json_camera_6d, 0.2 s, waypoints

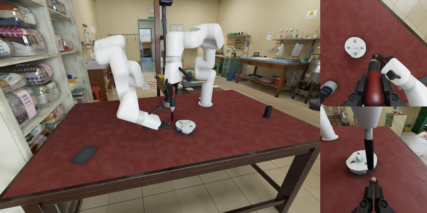R 30 112 854, 88 32 35, 21 40 -89, 3. L 68 -86 782, 1 92 40, -65 31 -69, 30. Camera 527, -2 -91 -41
{"right": {"position": [0.030, 0.112, 0.854], "rotation": [0.426, -0.860, -0.280, 0.212, 0.396, -0.893], "gripper": 0.003}, "left": {"position": [0.068, -0.086, 0.782], "rotation": [0.757, 0.253, -0.602, -0.653, 0.312, -0.690], "gripper": 0.030}}

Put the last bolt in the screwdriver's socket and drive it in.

{"right": {"position": [0.033, 0.111, 0.854], "rotation": [0.428, -0.859, -0.282, 0.208, 0.397, -0.894], "gripper": 0.000}, "left": {"position": [0.068, -0.087, 0.781], "rotation": [0.757, 0.254, -0.602, -0.653, 0.312, -0.690], "gripper": 0.000}}
